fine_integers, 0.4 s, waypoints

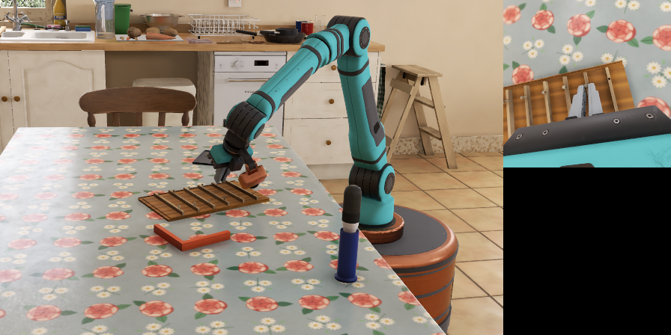R 811 39 805, -8 -54 -84, -99 14 1, 6. Base. Camera 1953 1412 1395, -65 -70 -30, -74 67 3
81139,3879,80490,17429,-20035,5079,650,0,0,0

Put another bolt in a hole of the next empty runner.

81076,3026,80144,17428,-20040,5091,715,-8,-13,-1
